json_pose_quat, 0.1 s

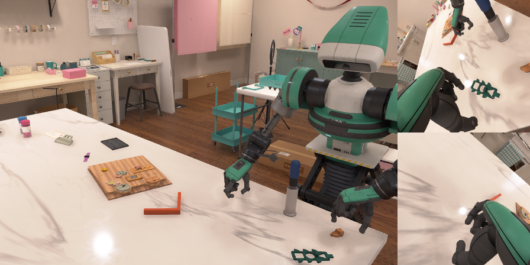R 492 -188 59, -3 0 -100, 97 -25 -3, 20, tips 17 22 107, 17 71 108, 7 44 75, -10 40 66, -21 39 60. L 528 218 151, 11 -4 -99, -12 99 -5, 40, tips 15 -9 125, 15 -84 126, 6 -44 74, -10 -40 66, -21 -39 60. Base. Camera 1435 474 713, -70 -63 -34, -68 74 2
{"right": {"position": [0.492, -0.188, 0.059], "rotation": [0.009, -0.792, -0.611, 0.014], "gripper": 0.020, "thumb": [0.017, 0.022, 0.107], "index": [0.017, 0.071, 0.108], "middle": [0.007, 0.044, 0.075], "ring": [-0.010, 0.040, 0.066], "little": [-0.021, 0.039, 0.060]}, "left": {"position": [0.528, 0.218, 0.151], "rotation": [0.052, -0.063, 0.996, -0.022], "gripper": 0.040, "thumb": [0.015, -0.009, 0.125], "index": [0.015, -0.084, 0.126], "middle": [0.006, -0.044, 0.074], "ring": [-0.010, -0.040, 0.066], "little": [-0.021, -0.039, 0.060]}, "base": [0.000, 0.000, 0.000]}

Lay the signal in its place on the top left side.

{"right": {"position": [0.493, -0.188, 0.059], "rotation": [0.010, -0.792, -0.611, 0.014], "gripper": 0.021, "thumb": [0.016, 0.022, 0.107], "index": [0.017, 0.072, 0.108], "middle": [0.007, 0.044, 0.074], "little": [-0.021, 0.039, 0.059]}, "left": {"position": [0.528, 0.201, 0.130], "rotation": [0.061, 0.059, 0.996, -0.026], "gripper": 0.026, "thumb": [0.015, -0.021, 0.124], "index": [0.016, -0.072, 0.125], "middle": [0.006, -0.044, 0.071], "ring": [-0.010, -0.040, 0.064], "little": [-0.021, -0.040, 0.058]}}
